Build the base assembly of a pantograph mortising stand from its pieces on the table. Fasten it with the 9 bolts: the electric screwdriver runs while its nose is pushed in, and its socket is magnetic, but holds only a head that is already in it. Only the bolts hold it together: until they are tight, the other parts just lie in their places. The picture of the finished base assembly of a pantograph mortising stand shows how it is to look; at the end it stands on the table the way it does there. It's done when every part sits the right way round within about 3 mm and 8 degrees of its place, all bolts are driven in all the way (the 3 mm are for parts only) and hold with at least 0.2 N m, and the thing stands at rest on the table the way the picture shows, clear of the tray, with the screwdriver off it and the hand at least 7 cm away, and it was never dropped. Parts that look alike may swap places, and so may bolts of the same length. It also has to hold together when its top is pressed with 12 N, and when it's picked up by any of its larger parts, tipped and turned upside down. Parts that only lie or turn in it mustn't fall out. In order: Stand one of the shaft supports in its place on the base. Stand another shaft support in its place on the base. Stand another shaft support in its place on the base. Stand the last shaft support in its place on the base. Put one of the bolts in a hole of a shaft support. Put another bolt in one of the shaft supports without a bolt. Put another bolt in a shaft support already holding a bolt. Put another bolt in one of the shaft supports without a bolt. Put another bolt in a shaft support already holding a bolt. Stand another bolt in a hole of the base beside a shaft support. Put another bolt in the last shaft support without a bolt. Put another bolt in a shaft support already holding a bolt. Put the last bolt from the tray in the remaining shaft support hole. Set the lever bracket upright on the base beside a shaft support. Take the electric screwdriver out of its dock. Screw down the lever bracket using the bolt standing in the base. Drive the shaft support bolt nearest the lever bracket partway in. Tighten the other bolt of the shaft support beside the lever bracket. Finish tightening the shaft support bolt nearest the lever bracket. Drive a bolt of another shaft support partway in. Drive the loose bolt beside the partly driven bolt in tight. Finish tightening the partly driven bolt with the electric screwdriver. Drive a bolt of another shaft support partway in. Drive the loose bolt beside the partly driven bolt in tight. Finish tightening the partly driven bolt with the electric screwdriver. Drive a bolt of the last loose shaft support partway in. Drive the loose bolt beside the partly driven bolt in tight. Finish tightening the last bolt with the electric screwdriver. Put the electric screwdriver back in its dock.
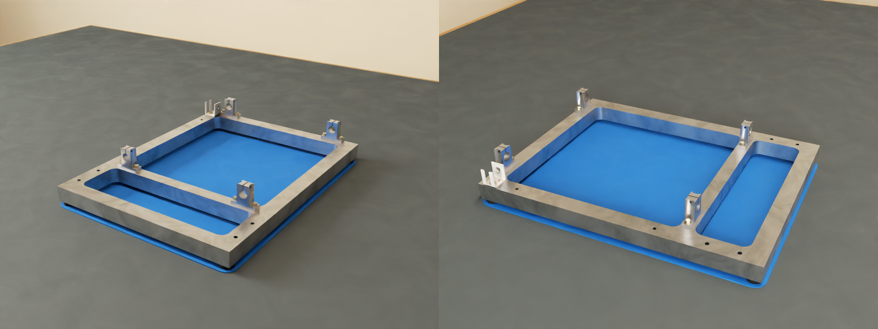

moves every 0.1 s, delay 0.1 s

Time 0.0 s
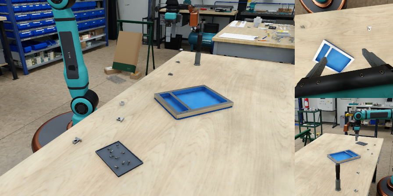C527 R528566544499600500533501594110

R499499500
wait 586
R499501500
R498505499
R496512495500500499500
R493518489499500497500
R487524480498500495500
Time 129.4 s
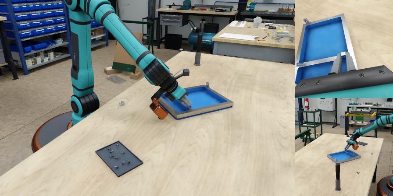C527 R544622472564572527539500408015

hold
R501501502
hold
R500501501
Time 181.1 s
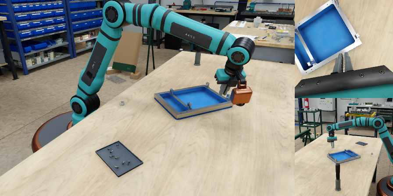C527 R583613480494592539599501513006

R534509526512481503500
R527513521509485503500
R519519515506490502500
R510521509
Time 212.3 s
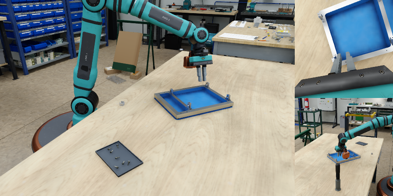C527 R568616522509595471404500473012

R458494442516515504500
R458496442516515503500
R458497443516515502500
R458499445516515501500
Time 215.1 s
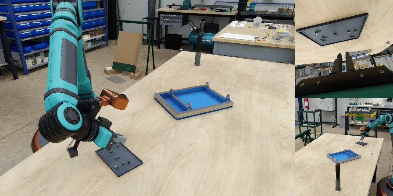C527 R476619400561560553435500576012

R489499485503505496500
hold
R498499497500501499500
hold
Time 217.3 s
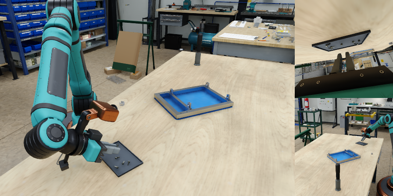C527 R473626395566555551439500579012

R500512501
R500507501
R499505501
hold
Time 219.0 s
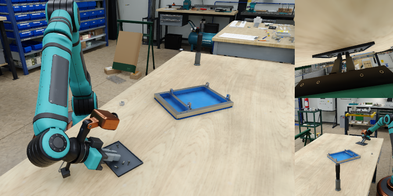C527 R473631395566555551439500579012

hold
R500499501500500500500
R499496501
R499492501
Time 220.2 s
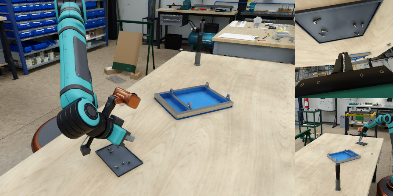C527 R489618408548569554426500567006

R550485545487483510500
R550488545487483509500
R550489546486483508500
R551491545485483507500
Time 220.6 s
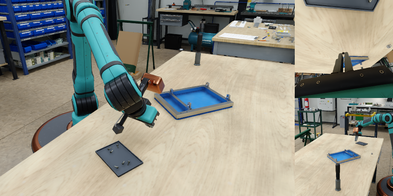C527 R505615422530581551414499551006

R552492545485483507500
R552492545485483506500
R552493545485483506500
R552495546484483504500
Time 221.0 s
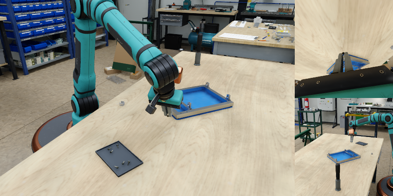C527 R522613437514591540406499534006

R552496547484483504500
R553497547484483503500
R553497546484483502500
R553497546484483501500
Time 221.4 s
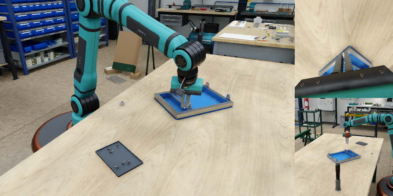C527 R537612449504596527401499517006

R552497546483482500500
R550497546483482500500
R549498547483482499500
R549498547483483498500
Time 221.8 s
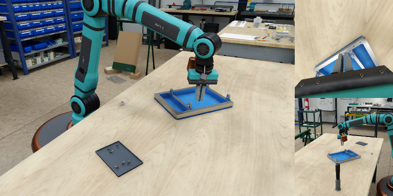C527 R554612464499600508400499497006

R550499547483483497500
R552499547484482496500
R553501548484482495500
R554503548484482495500
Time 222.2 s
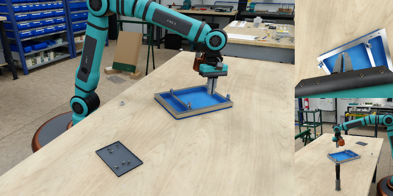C527 R571612479502599489403499477006

R552506547484483494500
R549510544486484494500
R540515536488486494500
R527520525492490496500
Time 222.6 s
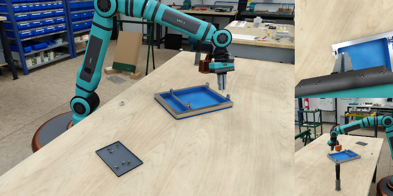C527 R590615495512595472409499458006

R515522514496494497500
R506521506
R502515501
R500508500
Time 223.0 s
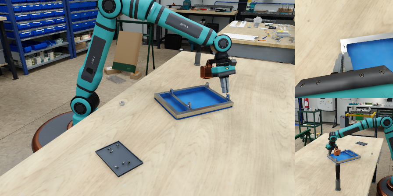C527 R594621499516594469412500453006

hold
hold
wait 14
R499500498
hold
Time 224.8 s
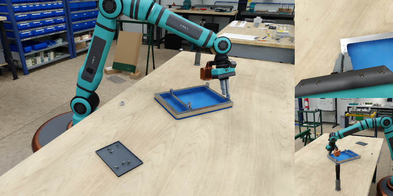C527 R594623499516594469412500453006

R500501498
hold
R500500499
R499500499
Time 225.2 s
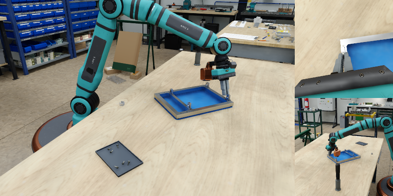C527 R594624498516594469412500453006

R499500500
R499500500
R499500500
R499500500
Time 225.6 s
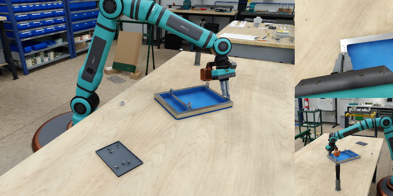C527 R594624498516594469412500453006

R499500500
hold
R499500500
R499501500
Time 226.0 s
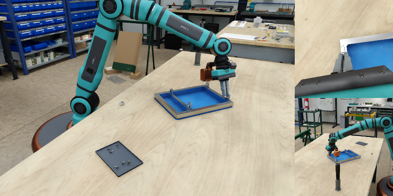C527 R594624498516594469412500453006

hold
R499501500
R499501500
hold
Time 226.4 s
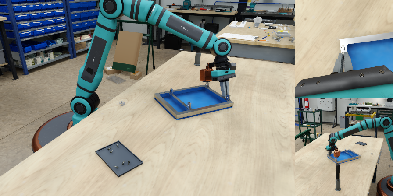C527 R594625498516594469412500453006

R499500500
hold
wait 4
R499499500500500500514
R499499500500500500504
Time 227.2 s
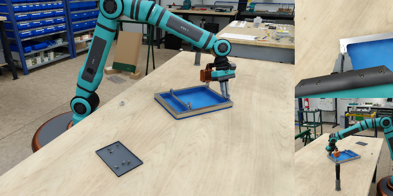C527 R594626498516594469412500453006

hold
hold
hold
hold
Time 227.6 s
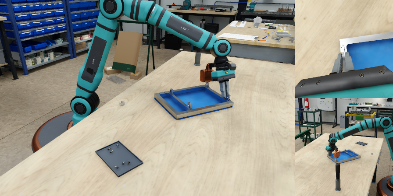C527 R594626498516594469412500453010

hold
hold
hold
hold
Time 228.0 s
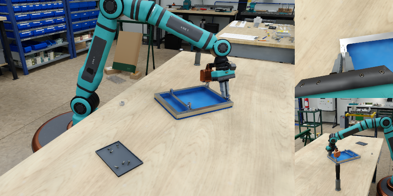C527 R594626498516594469412500453010

hold
hold
hold
hold
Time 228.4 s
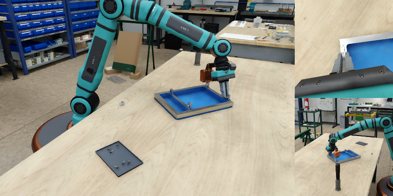C527 R594626498516594469412500453010

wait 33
R499496500
R499492500
R499485499
R497478498
R490476492502502501500
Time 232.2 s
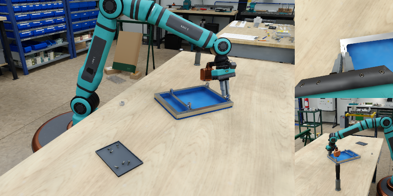C527 R594622498516594469412500453010

R479478483505504503500
R467483474508507504505
R456487467511509505500
R449491463512510505500
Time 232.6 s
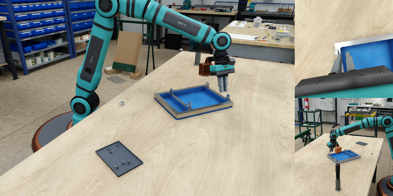C527 R586616491511596475409500459015

R444493461513510505497
R442496460514511505500
R442497460514511505500
R442498460514511505500
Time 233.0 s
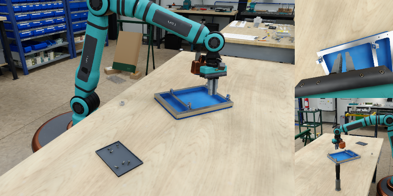C527 R567615478504599490405500470012

R444500459514511505500
R445500458514510504500
R445499458514510503500
R444499458514510503500
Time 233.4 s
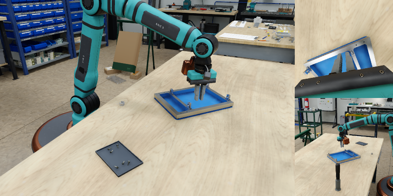C527 R552615467499600504402500480012

R444498459514511503500
R445498459514511503500
R447499461514511502500
R448500462514510501500
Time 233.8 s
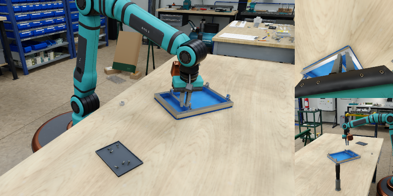C527 R532615451499598522400500493012

R448501463514510501500
R448502462514510501500
R447502461514510500500
R447503460514510500500
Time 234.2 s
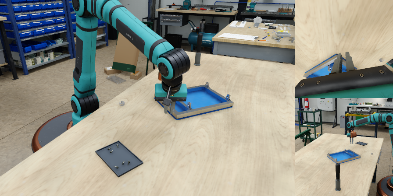C527 R517615440501593536400500503012

R447503460513510499500
R446503460513510499500
R445502461513510499500
R445502461514510498500
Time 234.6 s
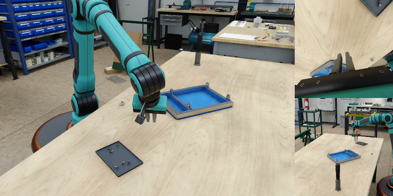C527 R500617427508587549401500515012

R446502461514510498500
R447502462514510497500
R449502463513510497500
R454501467511509497500
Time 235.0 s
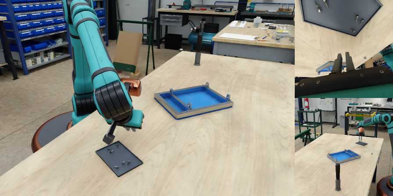C527 R482618414517577561404500526012

R461501472509507497500
R470501479507505498500
R479501485505504499500
R487500491
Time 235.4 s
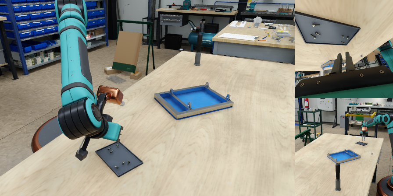C527 R469619405525569568406500535012

R493500496502501500500
hold
hold
hold
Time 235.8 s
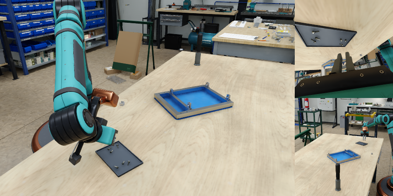C527 R467619403526568569407499536012

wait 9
R500502501
R500506501
R500511501
R500515501
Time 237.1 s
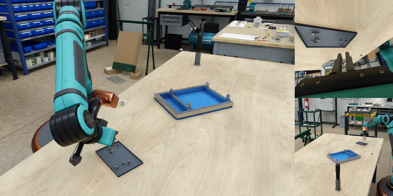C527 R468621403525568569406499535012

R499520501
R499523501
R499520500
R499514500
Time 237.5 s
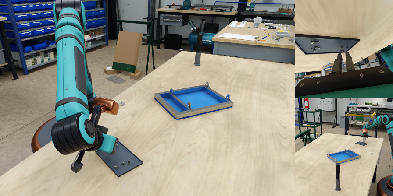C527 R467628403525568569406499535012

R499509501
R499506501
R500504501
R500501501
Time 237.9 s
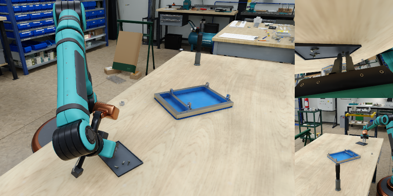C527 R467631403525568569406499535012

hold
hold
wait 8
R499499501499499500488
hold
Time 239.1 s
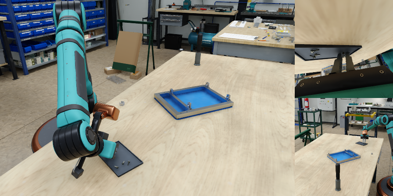C527 R467631403525568569406499535012

hold
R500498501500500500500
hold
R500496501
R500492501
R501484504499500500500
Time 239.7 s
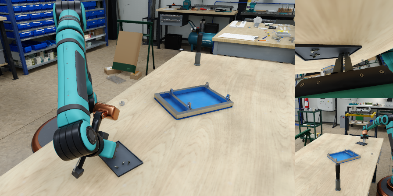C527 R468631403525568569406499535006

R504476509497499500500
R510472520494496502500
R516471531490494503500
R521475543486492504500
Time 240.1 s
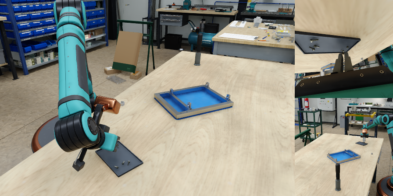C527 R469624407523571566406500533006

R525478550483491505500
R527482555481490505500
R528485557480489504500
R529487557480489503500
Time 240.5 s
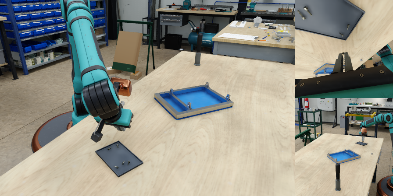C527 R477618420513582556403499524006

R529489557480489503500
R530490557480489502500
R530491558480489502500
R530491559479489501500
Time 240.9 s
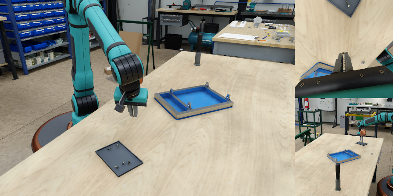C527 R486615438504593537401499512006

R530492559479489500500
R530493560479488499500
R529494560480488498500
R529496560480488498500
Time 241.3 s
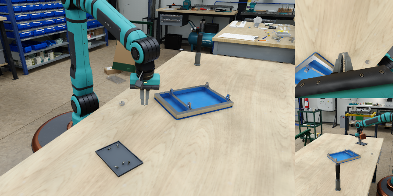C527 R496613457499599514400499499006

R530498560480489497500
R530499559480489496500
R530499560480489496500
R529499560480488495500
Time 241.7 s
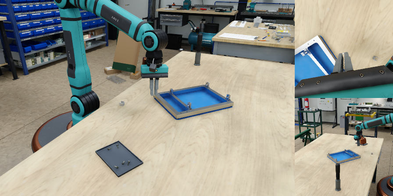C527 R508612478501599488401499485006

R529501560480488495500
R529502559481488494500
R530505559481488493500
R529508556482489493500
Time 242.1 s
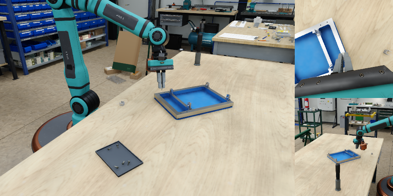C527 R516612495508594468404499474006

R527511551484490493500
R521517539488492495500
R514522525492495497500
R507523513
